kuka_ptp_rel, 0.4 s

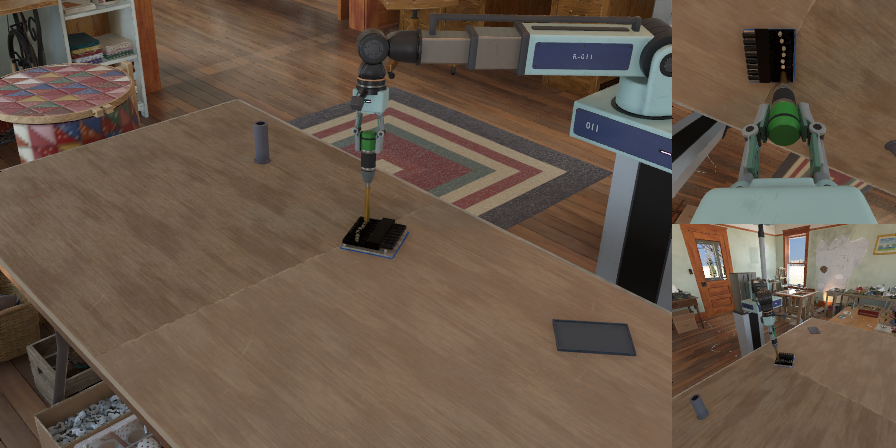R joints 39 92 88 88 8 -90 111, 568 -383 213, 11 9 -99, 50 -87 -2, 35. Torso joints 685. Base. Camera 1782 924 1040, -56 -66 -50, -76 65 -1

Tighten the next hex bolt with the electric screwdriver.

PTP_REL {A1 -0.05, A2 -0.57, A3 -0.1, A4 -0.1, A5 -0.01, A6 0.55, A7 -0.03}
GRIP(20.4)
